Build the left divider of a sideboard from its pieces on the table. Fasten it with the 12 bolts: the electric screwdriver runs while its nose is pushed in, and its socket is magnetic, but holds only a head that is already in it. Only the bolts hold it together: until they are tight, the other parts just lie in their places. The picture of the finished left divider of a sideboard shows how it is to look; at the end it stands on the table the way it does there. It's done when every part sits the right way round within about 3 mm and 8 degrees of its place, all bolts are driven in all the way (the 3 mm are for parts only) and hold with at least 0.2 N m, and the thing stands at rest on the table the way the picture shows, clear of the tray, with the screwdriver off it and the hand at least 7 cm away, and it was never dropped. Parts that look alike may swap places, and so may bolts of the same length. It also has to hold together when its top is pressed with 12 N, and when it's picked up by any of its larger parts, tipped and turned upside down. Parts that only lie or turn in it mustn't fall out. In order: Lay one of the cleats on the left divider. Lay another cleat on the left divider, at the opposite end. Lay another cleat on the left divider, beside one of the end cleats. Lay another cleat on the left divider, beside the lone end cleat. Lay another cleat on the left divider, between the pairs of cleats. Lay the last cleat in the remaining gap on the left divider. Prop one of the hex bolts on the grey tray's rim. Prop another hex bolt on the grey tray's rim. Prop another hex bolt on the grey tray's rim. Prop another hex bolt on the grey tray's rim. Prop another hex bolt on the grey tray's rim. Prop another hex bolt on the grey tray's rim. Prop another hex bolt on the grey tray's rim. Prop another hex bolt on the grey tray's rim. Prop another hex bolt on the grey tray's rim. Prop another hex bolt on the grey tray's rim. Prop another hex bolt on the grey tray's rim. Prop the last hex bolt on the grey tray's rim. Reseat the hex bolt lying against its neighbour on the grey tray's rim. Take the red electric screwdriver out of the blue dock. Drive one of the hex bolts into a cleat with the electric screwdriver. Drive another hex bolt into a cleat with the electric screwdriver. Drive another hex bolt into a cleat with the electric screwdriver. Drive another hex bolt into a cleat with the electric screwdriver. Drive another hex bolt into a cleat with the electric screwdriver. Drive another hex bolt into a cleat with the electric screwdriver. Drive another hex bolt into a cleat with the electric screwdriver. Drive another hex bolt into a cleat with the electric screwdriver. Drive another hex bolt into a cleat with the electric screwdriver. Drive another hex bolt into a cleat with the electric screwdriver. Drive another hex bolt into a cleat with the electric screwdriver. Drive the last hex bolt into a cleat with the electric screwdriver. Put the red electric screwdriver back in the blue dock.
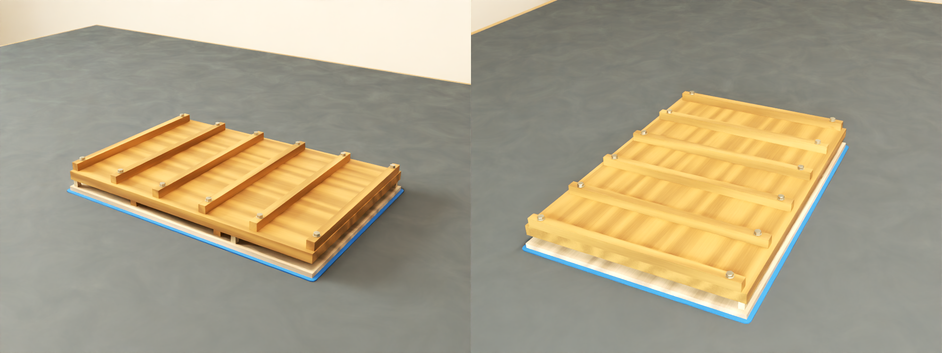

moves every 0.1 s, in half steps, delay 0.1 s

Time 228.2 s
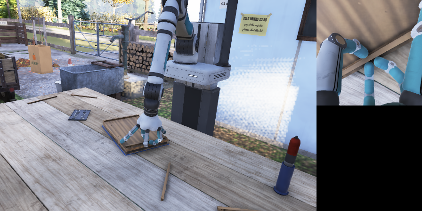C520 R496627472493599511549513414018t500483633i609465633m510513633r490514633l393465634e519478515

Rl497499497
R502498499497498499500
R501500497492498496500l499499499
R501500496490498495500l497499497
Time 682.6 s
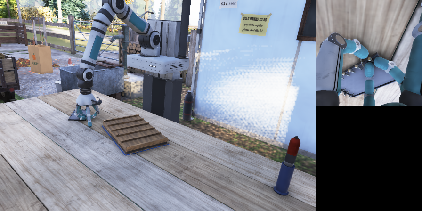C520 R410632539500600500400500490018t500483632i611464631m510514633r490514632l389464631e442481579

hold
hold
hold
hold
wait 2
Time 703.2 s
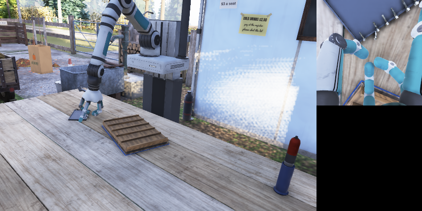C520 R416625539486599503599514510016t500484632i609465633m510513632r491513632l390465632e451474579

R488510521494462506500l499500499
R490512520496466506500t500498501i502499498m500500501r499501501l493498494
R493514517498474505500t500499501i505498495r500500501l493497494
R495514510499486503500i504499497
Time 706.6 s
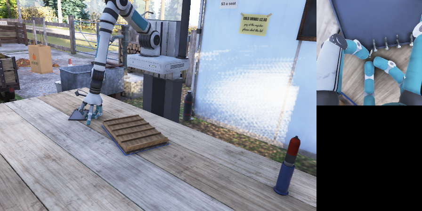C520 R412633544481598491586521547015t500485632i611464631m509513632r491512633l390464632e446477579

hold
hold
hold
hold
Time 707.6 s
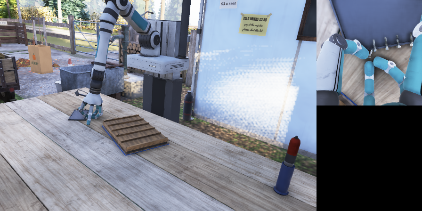C520 R412633544481598491586521547015t500485632i611464631m509513632r491512633l390464632e446477579

hold
hold
hold
hold
hold
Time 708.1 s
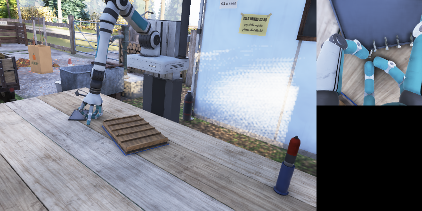C520 R412633544481598491586521547015t500485632i611464631m509513632r491512633l390464632e446477579

hold
Rt500502500i502499498m499498500r501498500l497499497
Rt500505500m497496500r503496500
hold
Rt500505500m497496500r503496500
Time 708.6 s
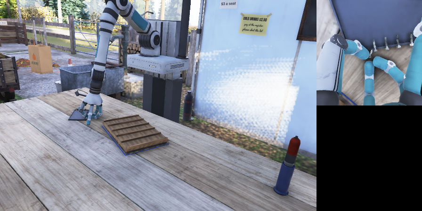C520 R412633544481598491586521547013t500486632i611464631m509512632r492512633l390464632e446477579

Rt500505500m497496500r503496500
Rt500505500m497496500r504495500l498499498
Rt500505500m496495500r505495501
Rt500501499m498499498r502499498
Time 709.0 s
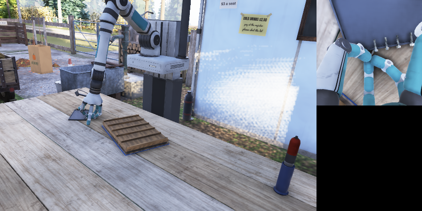C520 R412633544481598491586521547002t500492633i613463629m507508634r494507634l389464631e446477579

Rt500502497i498501502m497498496r502499496l501500500
Ri496501503l502501502
Ri496502504m498498497r502499497l503501502
Ri497501503m498498498r502499498l501501501
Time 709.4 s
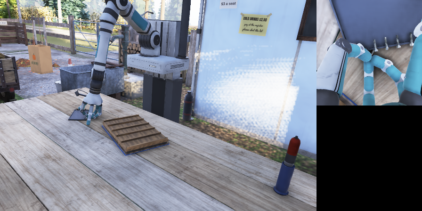C520 R412633544481598491586521547001t500492633i611464631m507508633r494506633l391465633e446477579

Rr502499499l501500501
Ri499500500l504501503
Rl503501502
Ri499500501l501500501
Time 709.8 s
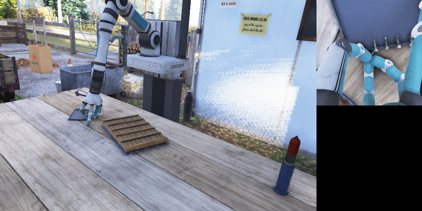C520 R412633544481598491586521547002t500492632i607465635m507508633r494506633l393465634e446477579

Ri496501503l502501501
Rr501500499
R505498502i499501501l501500501
R511498502i499501501l502501501
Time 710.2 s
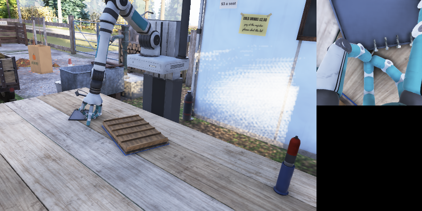C520 R412633544481598491586521547002t500492632i604466637m507508633r494506633l397467637e446477579

R515498501
R518498502i499500500l501500500
R518498504r502499498l501500500
R518500504m498498498l499500500
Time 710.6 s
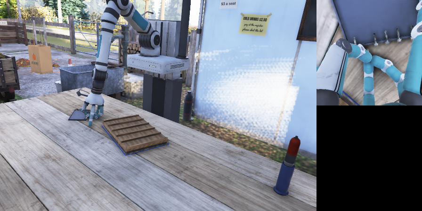C520 R415633544481598491586521547001t500494631i603467638m506508633r494506633l399467638e448476579

R518500504i499500501l500500501
R520498504r502499499
R520498504l501500500
R518498504l497499497
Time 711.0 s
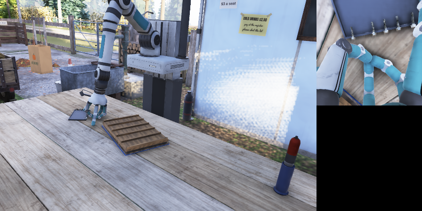C520 R419633545481598491586521547000t500494631i603467638m506507632r495506632l397467638e450475578

R510498503
Ri500500499l500500499
Rl502501502
hold
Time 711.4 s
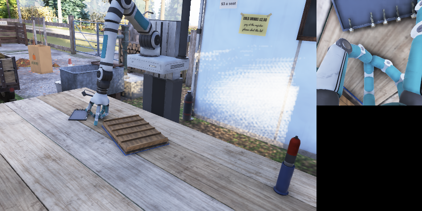C520 R422633545481598491586521547000t500494631i602467638m506507632r495506632l395466636e451475577

Ri501500500
hold
Rt500498500i502499499m500501499r500501499l499499499
Rt500493501i506498495m502504500r497505500l493498494
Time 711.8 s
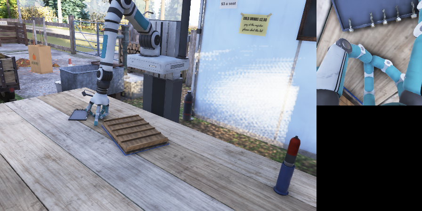C520 R422633545481598491586521547000t500494631i603467638m506507632r495506632l398467638e451475577

Rt500489501i510497492m504507500r495508500l491497493
Ri509497492r495508501l491497492
Rm503505501
Rl497499497
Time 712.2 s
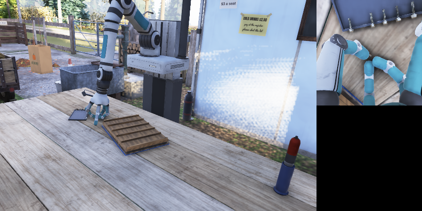C520 R422633545481598491586521547014t500484632i611464631m509512632r491512632l390464632e451475577

Rm501501500
Ri502499498
R501494502i502499498
R501490502
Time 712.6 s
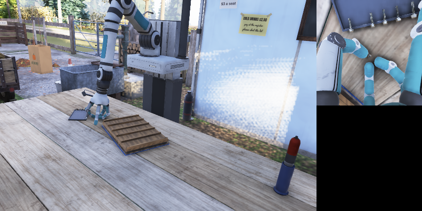C520 R422633545481598491586521547019t500482632i609465633m510514633r489515633l388464629e451475577

Ri504499496
hold
hold
Ri502499498
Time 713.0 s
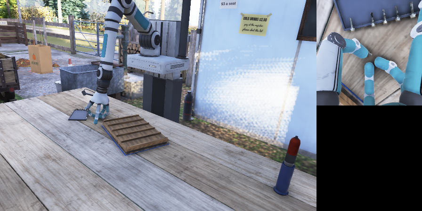C520 R422632545481598491586521547020t500482632i609465633m510514632r489515633l388464629e452474578

hold
hold
Ri504499496
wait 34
R501494504
R499474504
R499456504500504500500
R499454504500524500500
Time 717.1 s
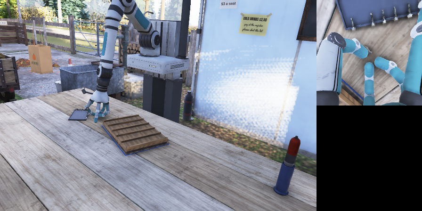C520 R422630545481598491586521547020t500482632i609465633m510514632r489515633l388464629e452472579

R501464504499548498500
R500478506499570498500
R500490506501584497500
R498496505501588496500
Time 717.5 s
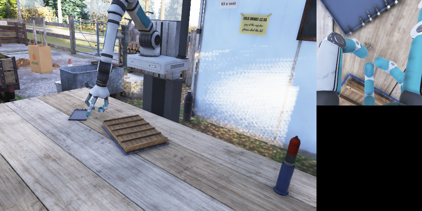C520 R422622546480598499598520507020t500482632i609465633m510514632r489515633l387464629e456467582

R498498505499588496500
R498498507497590499500
R498498507497590499500
R496498508499588496500
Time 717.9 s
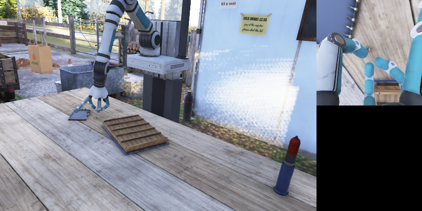C520 R422622547485598511580518443020t500482632i609465633m510514632r489515633l387464629e455469580

R496498508497588497500
R498498507497590499500
R499498509497590499500
R496498508498588501500
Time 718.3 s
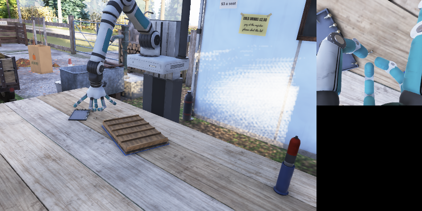C520 R421622548497599515526516405020t500482632i609465633m510514632r489515633l387464629e452471581

R497500510496588501500
R497500510496590501500
R499498509496592501500
R499498509498592501500
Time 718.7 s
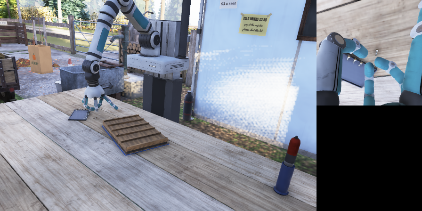C520 R421622549505599512459513410020t500482632i609465633m510514632r489515633l387464629e449471582

R497500510498590501500
R497502510497590503500
R499504509497588503500
R501514508499570503500
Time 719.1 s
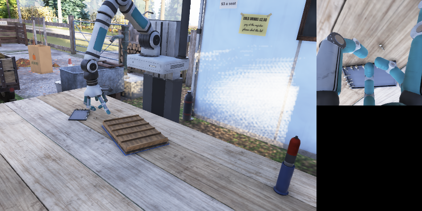C520 R421622551510599505410511457020t500482632i609465633m510514632r489515633l387464629e446471585

R500522506501548502500
R499516504500524500500
hold
R501498502498500501500
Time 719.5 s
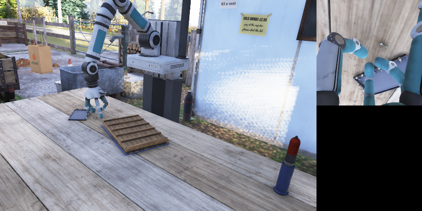C520 R421626552510599502401511487020t500482632i609465633m510514632r489515633l387464629e444472585

hold
R501498502500500500500
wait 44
R500498500
R501498485500502500500
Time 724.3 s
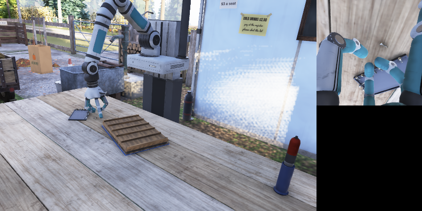C520 R421626552510599502401510487020t500482632i609465633m510514632r489515633l387464629e444472585

R505500465500506500500
R503512465
R501528478
R501530491
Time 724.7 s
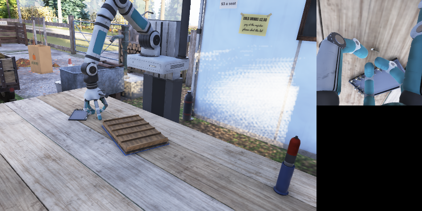C520 R421627546510599502401510489020t500482632i609465633m510514632r489515633l387464629e445475582

R500520500498502501500
R499512503
R501508504
R501504502
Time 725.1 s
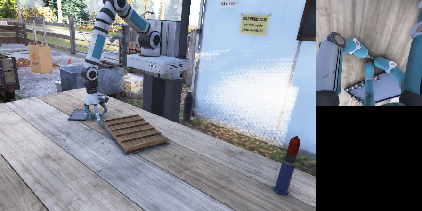C520 R421632544510599501401510490020t500482632i609465633m510514632r489515633l387464629e444479580

R501502502
R501502502
hold
hold
